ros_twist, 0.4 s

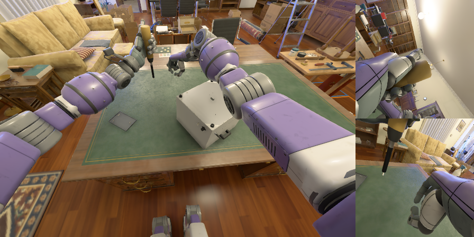R 695 -36 248, -1 21 -98, 73 67 14, 2, tips 18 35 106, 18 59 108, 6 44 74, -10 41 66. L 663 14 434, 8 -93 37, -99 -10 -2, 0, tips 66 -95 79, 21 -31 78, 5 -27 63, -11 -27 54. Base. Head -5 53. Camera 135 -8 603, 61 -5 -79, -9 -100 0

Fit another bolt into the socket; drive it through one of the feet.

right_twist: {linear: {x: 0.000, y: 0.000, z: 0.000}, angular: {x: 0.00, y: 0.00, z: 0.00}}
right_gripper: {position: 0.001}
right_thumb: {thumb_x: 0.000, thumb_y: 0.000, thumb_z: 0.000}
right_index: {index_x: 0.000, index_y: 0.000, index_z: 0.000}
right_middle: {middle_x: 0.000, middle_y: 0.000, middle_z: 0.000}
right_ring: {ring_x: 0.000, ring_y: 0.000, ring_z: 0.000}
left_twist: {linear: {x: 0.000, y: 0.000, z: 0.000}, angular: {x: 0.00, y: 0.00, z: 0.00}}
left_gripper: {position: 0.000}
left_thumb: {thumb_x: 0.000, thumb_y: 0.000, thumb_z: 0.000}
left_index: {index_x: 0.000, index_y: 0.000, index_z: 0.000}
left_middle: {middle_x: 0.000, middle_y: 0.000, middle_z: 0.000}
left_ring: {ring_x: 0.000, ring_y: 0.000, ring_z: 0.000}
cmd_vel: {linear: {x: -0.004, y: -0.044}, angular: {z: 0.000}}
head: {pan: 0.00, tilt: 0.00}
